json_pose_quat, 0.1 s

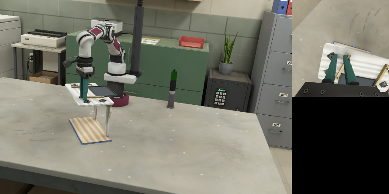R 536 3 207, -1 0 -100, -70 -72 1, 19. Camera 1778 473 669, -94 -15 -32, -19 98 9
{"arm": {"position": [0.536, 0.003, 0.207], "rotation": [0.003, 0.927, -0.376, -0.002], "gripper": 0.019}}

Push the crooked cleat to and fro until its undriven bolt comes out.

{"arm": {"position": [0.537, 0.002, 0.207], "rotation": [0.003, 0.928, -0.372, -0.002], "gripper": 0.009}}
